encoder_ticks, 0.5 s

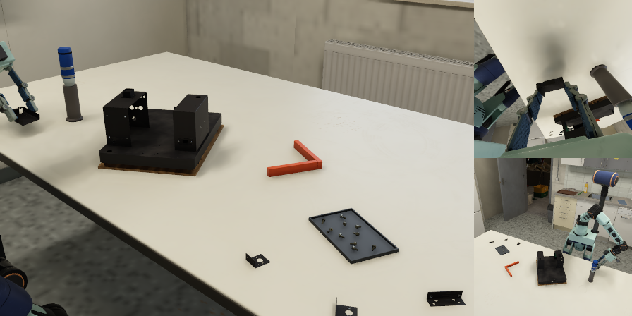R joints -21 51 47 107 -56 80 -5, 332 245 65, 13 -54 -83, 98 22 1, 55. Torso joints 304. Base. Camera -207 -1054 514, 66 62 -42, 68 -73 0
1814,2632,2581,3266,1408,2955,1996,55,304,0,0,2048

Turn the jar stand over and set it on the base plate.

2102,2531,2725,3439,1410,2674,1850,45,306,0,0,2048
